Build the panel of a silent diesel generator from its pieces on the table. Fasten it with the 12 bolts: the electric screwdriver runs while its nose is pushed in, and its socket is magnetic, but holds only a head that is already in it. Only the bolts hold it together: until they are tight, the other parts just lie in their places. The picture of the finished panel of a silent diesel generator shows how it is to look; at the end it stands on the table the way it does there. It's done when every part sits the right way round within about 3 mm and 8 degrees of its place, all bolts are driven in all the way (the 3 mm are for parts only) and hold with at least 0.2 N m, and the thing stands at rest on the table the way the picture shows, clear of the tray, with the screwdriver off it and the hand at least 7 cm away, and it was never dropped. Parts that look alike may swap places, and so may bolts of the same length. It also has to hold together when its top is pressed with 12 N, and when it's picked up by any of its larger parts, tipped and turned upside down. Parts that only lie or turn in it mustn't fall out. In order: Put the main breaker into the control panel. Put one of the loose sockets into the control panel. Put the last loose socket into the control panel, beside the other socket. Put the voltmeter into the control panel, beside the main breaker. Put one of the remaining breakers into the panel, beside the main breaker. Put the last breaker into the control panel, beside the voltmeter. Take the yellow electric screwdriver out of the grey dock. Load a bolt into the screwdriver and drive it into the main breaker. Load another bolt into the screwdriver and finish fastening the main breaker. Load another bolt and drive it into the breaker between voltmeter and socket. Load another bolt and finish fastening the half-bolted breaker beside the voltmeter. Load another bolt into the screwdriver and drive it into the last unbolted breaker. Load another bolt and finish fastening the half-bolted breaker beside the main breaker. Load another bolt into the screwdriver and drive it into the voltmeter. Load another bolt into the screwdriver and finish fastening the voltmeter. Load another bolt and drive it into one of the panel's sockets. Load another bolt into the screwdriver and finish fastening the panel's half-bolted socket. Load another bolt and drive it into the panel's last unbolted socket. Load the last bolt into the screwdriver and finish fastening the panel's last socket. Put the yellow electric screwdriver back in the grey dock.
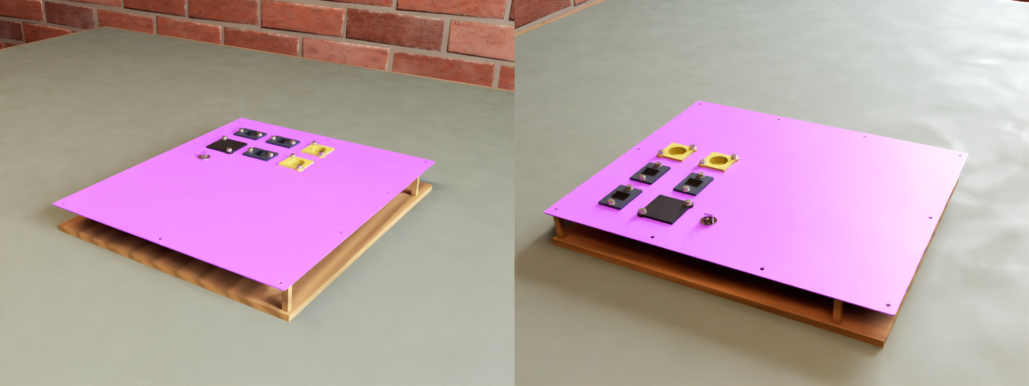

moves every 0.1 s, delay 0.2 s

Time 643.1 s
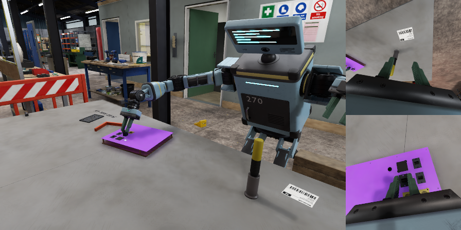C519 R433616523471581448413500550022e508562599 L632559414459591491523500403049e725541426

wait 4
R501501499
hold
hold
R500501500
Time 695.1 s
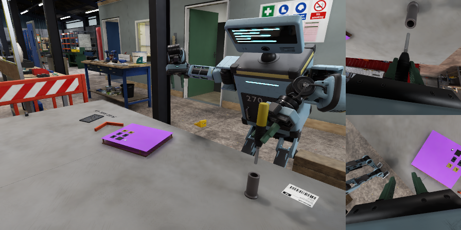C519 R509559550510592463403500475044e523545635 L570574409435571474538500407030e682544411

B500498500
B500496500
B501494500
B501493500
L500499500 B501491500
B501489500
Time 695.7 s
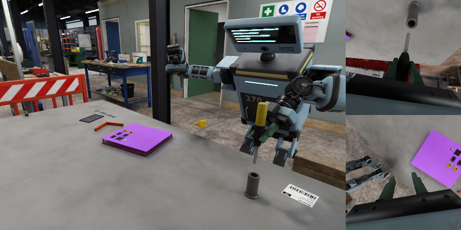C519 R508559551510592463403500475044e522545636 L569574410435571474538500407030e681544412

B501487500
B501485500
B502483500
R500500500 B502481500
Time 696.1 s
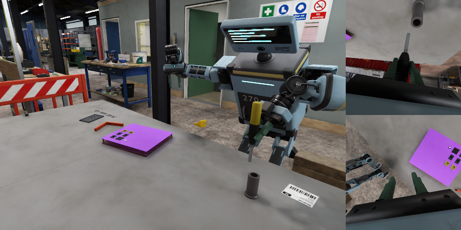C519 R504559554510592463403500475044e518545639 L566574413435571474538500407030e677544415

B502479500
B502478500
B502477500
B503475500
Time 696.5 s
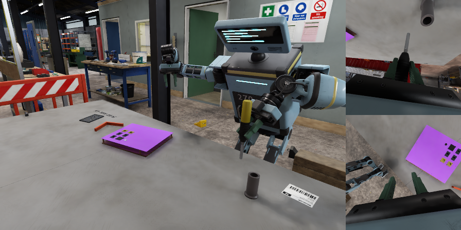C519 R497559559510592463403500475044e512545645 L559574419435571474538500407030e671544421

B503473500
B503472500
B503471500
B503470500
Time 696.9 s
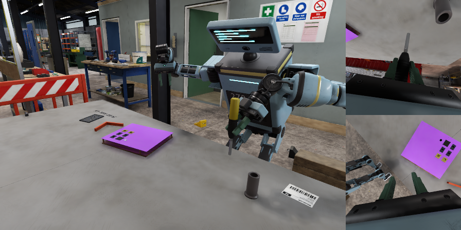C519 R490559565510592463403500475044e503545652 L552574425435571474538500407030e662544428

B503468500
B503466500
B503466500
B503465500
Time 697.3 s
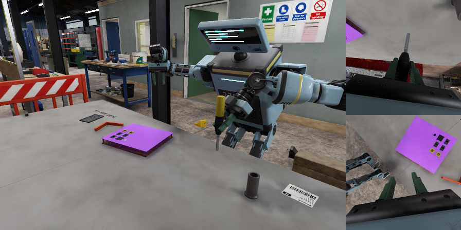C519 R479559575510592463403500475044e493545660 L541574434435571474538500407030e652544437

B503464500
B504463500
B504462500
B504462500
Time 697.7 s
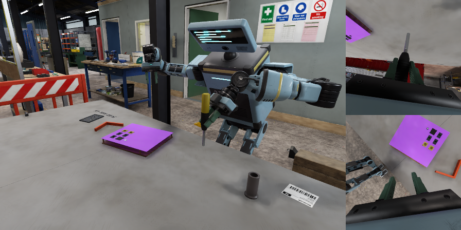C519 R467559585510592463403500475044e481545671 L529574445435571474538500407030e640544447

B504462500
B504461500
B503461500
B503460500
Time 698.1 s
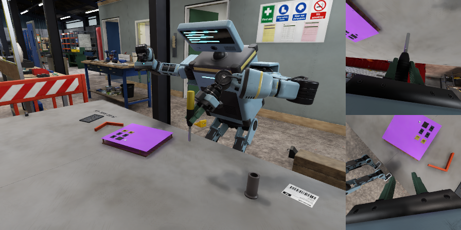C519 R453559596510592463403500475044e467545681 L515574456435571474538500407030e627544458

B504460499
B504460499
B504460500
B504460501
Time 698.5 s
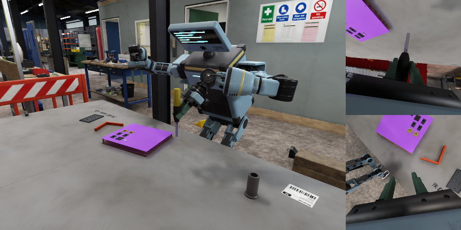C519 R440559608510592463403500475044e454545693 L502574467435571474538500407030e613544469

B504460500
B504461500
B504462500
B504462500
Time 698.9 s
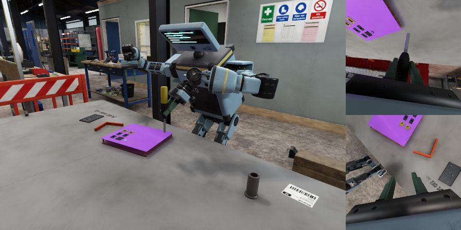C519 R426559619510592463403500475044e440545705 L488574479435571474538500407030e599544481

B504462500
B503463500
B503464500
B503464500
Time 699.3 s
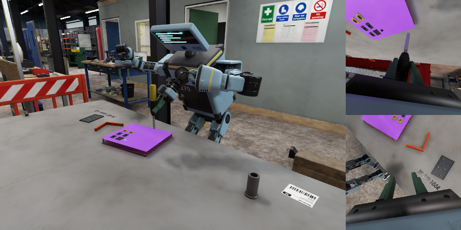C519 R413559630510592463403500475044e427545715 L475574490435571474538500407030e586544492

B504465500
B504467500
B503468500
B503469500
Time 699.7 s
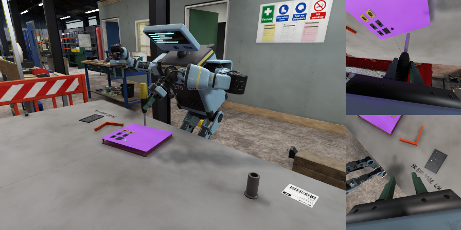C519 R402559639510592463403500475044e415545726 L464574499435571474538500407030e574544502

B503470500
B503471500
B502473500
B502475500
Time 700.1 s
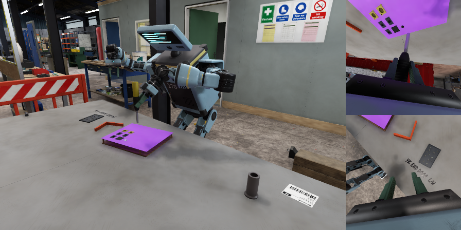C519 R390559650510592463403500475044e404545735 L452574509435571474538500407030e563544511

B502476500
B502477500
B502479500
B502481500
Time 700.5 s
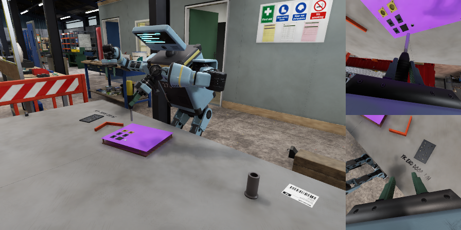C519 R382559657510592463403500475044e396545742 L443574516435571474538500407030e555544518

B502483500
B502485500
B501487499
B501488499
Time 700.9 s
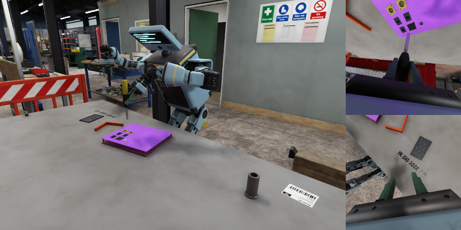C519 R375559663510592463403500475044e389545748 L436574522435571474538500407030e548544524

B501490500
B501492501
B501494500
B500496500
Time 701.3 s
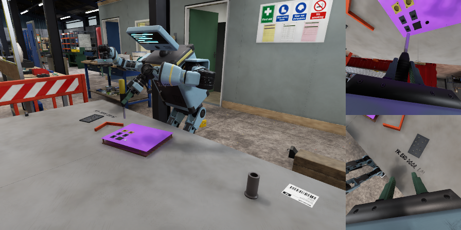C519 R371559666510592463403500475044e385545751 L432574526435571474537500407030e544544527

hold
hold
hold
hold
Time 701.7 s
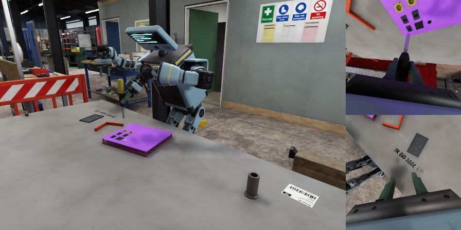C519 R369559667510592463403500475044e383545753 L431574527435571474538500407030e542544529

hold
hold
hold
hold
hold
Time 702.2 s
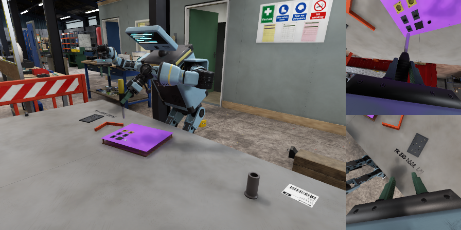C519 R369559667510592463403500475044e383545753 L431574527435571474537500407030e542544529

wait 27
R499503497500499500500
R497507493499497500500
R493513488498494499500
R490519483498491499490
R486525478499489499500
R482529474499487500471
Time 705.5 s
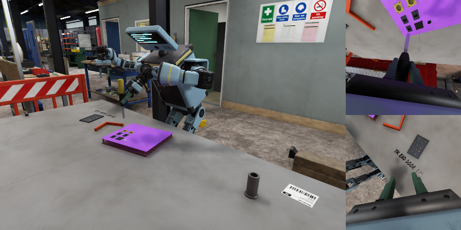C519 R368562664512592462405500470044e382547750 L431574527435571474538500407030e542544529

R481532472499486501500
R482532472500486501500
R484531473501486502500
R484531472501485503500
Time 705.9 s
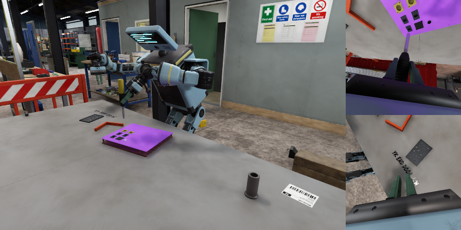C519 R360575653520591464412500452006e376556738 L431574527435571474538500407030e542544529

R483532473502485504500
R483533473504484505500
R483533474505484506500
R483532474505484507500
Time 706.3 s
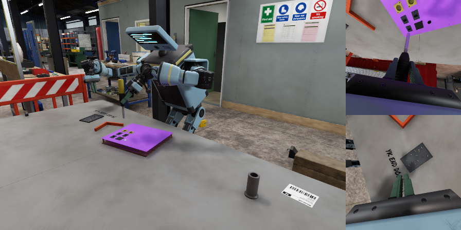C519 R353589641525592471426499433006e371564722 L431574527435571474538500407030e542544529

R483529477505485507500
R485525480505487506500
R489518486503490505500
R492511491502493504500
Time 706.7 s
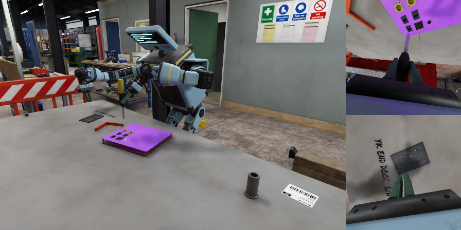C519 R346603630523596484444500417006e370568704 L431574527435571474538500407030e542544529

R495504496
R499501499500499501500
hold
hold
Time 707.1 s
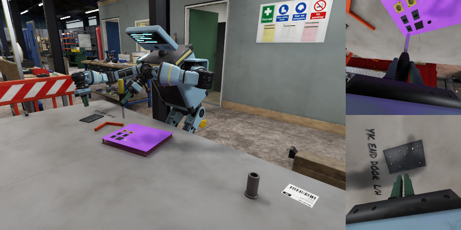C519 R342609625519598490454500411006e370568696 L431574527435571474538500407030e542544529

R500500500
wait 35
R501501501501499501500
R504503502501497502500
R508506504501494504500
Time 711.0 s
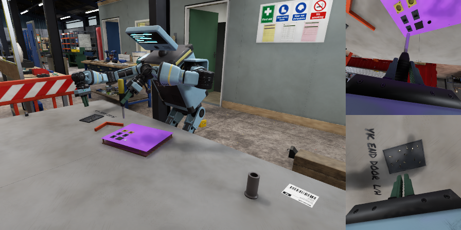C519 R342609625519598490454500411006e370568696 L431574527435571474537500407030e542544529

R512511507503490508500
R516515509504487510500
R517519509504487510500
R515520507503489508500
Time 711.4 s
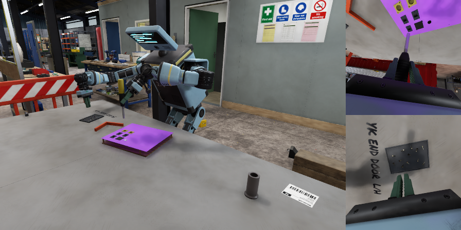C519 R345612627512599494463500407006e370570699 L431574527435571474537500407030e542544529

R509518504502492505500
R504515502501496502500
R502510501
R501505501
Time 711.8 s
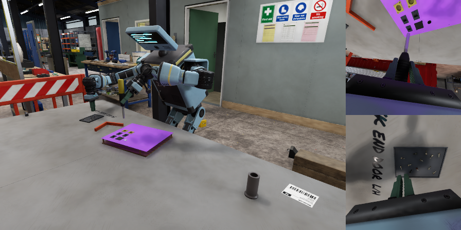C519 R351619630501600500477500403006e371573704 L431574527435571474537500407030e542544529

R500502500
hold
R500500500
hold
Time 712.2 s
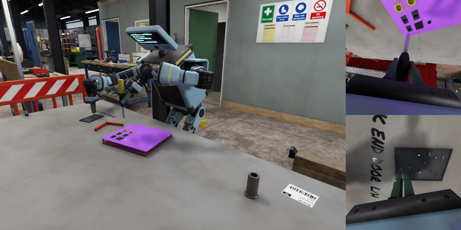C519 R352623630500600500479501402006e371574704 L431574527435571474538500407030e542544529

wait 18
R501502501
R502505501500501500500
R502508501500502501500
R503508500
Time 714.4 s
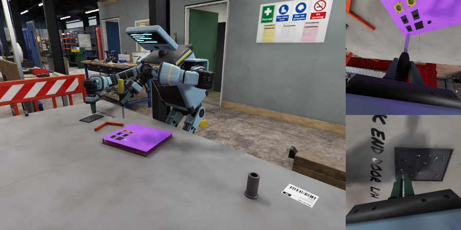C519 R352623630500600500479501402006e371574704 L431574527435571474537500407030e542544529

R502506500500501500500
R501504500
hold
hold
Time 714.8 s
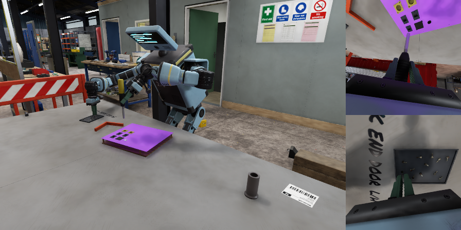C519 R353627630500600500477500403006e372575705 L431574527435571474537500407030e542544529

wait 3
R500501500
R500502500
R500504500
R500504500
R500504500
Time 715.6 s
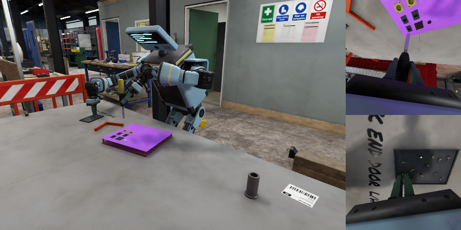C519 R353627630500600500477500403006e372576705 L431574527435571474537500407030e542544529

R500504500
R500503500
hold
R500500500
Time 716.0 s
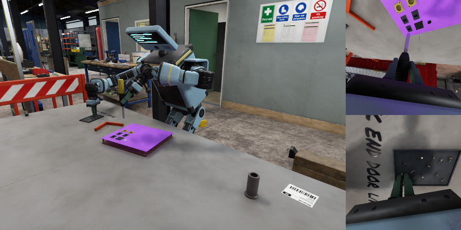C519 R353629630500600500477500403006e372576705 L431574527435571474537500407030e542544529

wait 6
R500500501500501500494
hold
hold
hold
hold
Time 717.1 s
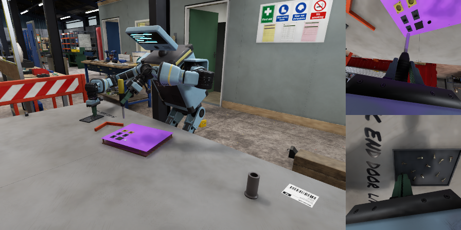C519 R353629630500600500476500403002e372576705 L431574527435571474537500407030e542544529

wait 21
R500497500 L497500503
R500494500 L493500508500499500500
R502489498499500498500 L486501515500497500500
R505486495498500495500 L479501522500496500500
R510485486496500490500 L472501527500496500500
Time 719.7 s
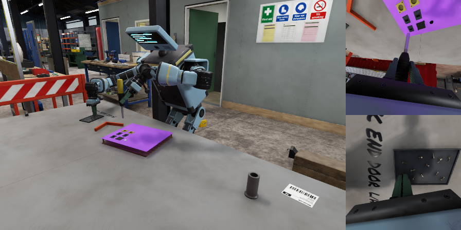C519 R353627630500600500476500403002e372576705 L429575529435571473539500408030e540544529

R516487476494501483500 L467502530500495500500e454497505
R520490467492503477500 L465504532500495500500
R523492460490504473500 L465504533500495500500
R526491455488505471500 L465503534500495500500
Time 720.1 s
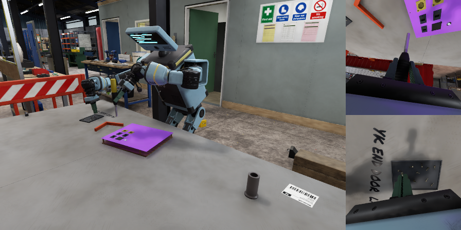C519 R358622622520598493475498403002e372576700 L416576541438572469545500411030e524544530

R528493455488507470500 L467505535500494500500e452498520
R526493455487509471500 L470506532500495500500
R525492454487510472500 L473506527500496500500
R525493454487512472500 L480509520500497500500
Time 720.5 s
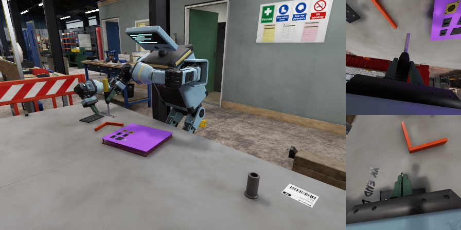C519 R368618605555580477466496406002e375580686 L402578554441572464552500415030e502544537

R523491453487514473500 L486506513500498500500
R521493459490513478500 L493506507500499500500
R520494463492511482500 L498504503
R520496470494507488500 L500502500
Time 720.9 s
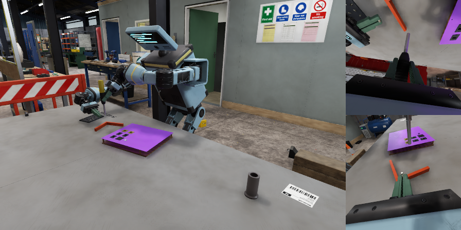C519 R379615585576545452448496415002e383586673 L393581563443572461556500417030e490546544

R521499475497504493500
R518500481499502498500
R516501486499501500500
R513501490
